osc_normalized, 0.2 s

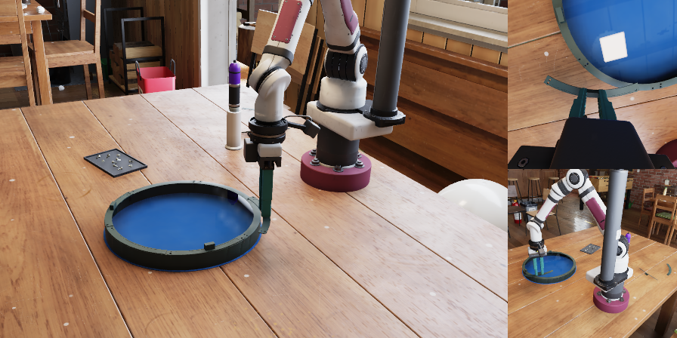R 310 199 83, 0 1 -100, -34 -94 -1, 17. Camera 787 1018 585, -44 -80 -41, -88 47 3

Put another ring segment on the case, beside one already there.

[0.027, -0.206, 0.008, -0.001, -0.001, -0.199, 0.69]
